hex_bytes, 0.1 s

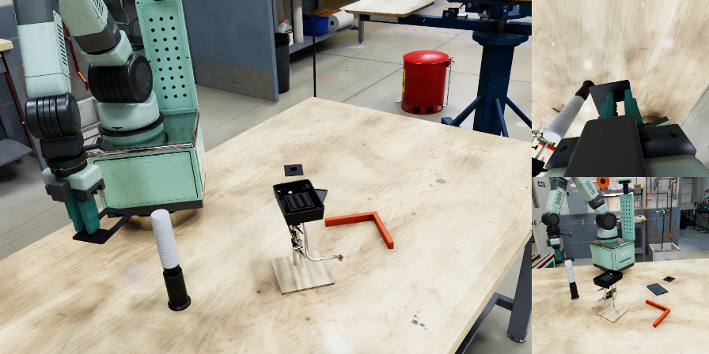R -389 516 790, -1 100 0, -94 -1 34, 17. Camera 727, -4 49 87, 100 9 0

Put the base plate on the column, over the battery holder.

81176A7768018036C5E5F
